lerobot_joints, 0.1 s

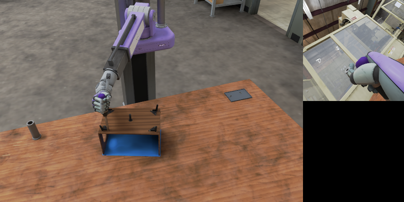R joints 34 75 124 139 -40 -59, 756 -317 355, 86 49 12, 43 -85 31, 0, tips 36 65 102, 19 31 74, 6 29 74, -9 26 69, -20 27 68. Torso joints 695. Base. Camera 1567 -364 1031, -74 20 -64, 29 96 -3
{"j1.pos": 33.6, "j2.pos": 75.4, "j3.pos": 123.6, "j4.pos": 139.1, "j5.pos": -40.2, "j6.pos": -58.8, "grip.pos": 0, "thumb_x.pos": 36.3, "thumb_y.pos": 65.2, "thumb_z.pos": 101.7, "index_x.pos": 19.2, "index_y.pos": 31.3, "index_z.pos": 73.5, "middle_x.pos": 5.6, "middle_y.pos": 28.6, "middle_z.pos": 74.2, "ring_x.pos": -8.5, "ring_y.pos": 25.8, "ring_z.pos": 69.2, "little_x.pos": -20.2, "little_y.pos": 27.3, "little_z.pos": 68.4, "t1.pos": 694.9, "forward.pos": 0.0, "left.pos": 0.0, "turn_left.pos": 0.0}

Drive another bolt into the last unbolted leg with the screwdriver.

{"j1.pos": 33.6, "j2.pos": 75.2, "j3.pos": 124.3, "j4.pos": 139.6, "j5.pos": -40.5, "j6.pos": -59.1, "grip.pos": 0, "thumb_x.pos": 34.2, "thumb_y.pos": 68.6, "thumb_z.pos": 100.2, "index_x.pos": 20.2, "index_y.pos": 30.3, "index_z.pos": 67.0, "middle_x.pos": 5.6, "middle_y.pos": 28.2, "middle_z.pos": 73.1, "ring_x.pos": -9.1, "ring_y.pos": 28.8, "ring_z.pos": 54.1, "little_x.pos": -17.9, "little_y.pos": 27.3, "little_z.pos": 54.4, "t1.pos": 694.9, "forward.pos": 0.0, "left.pos": 0.0, "turn_left.pos": 0.0}
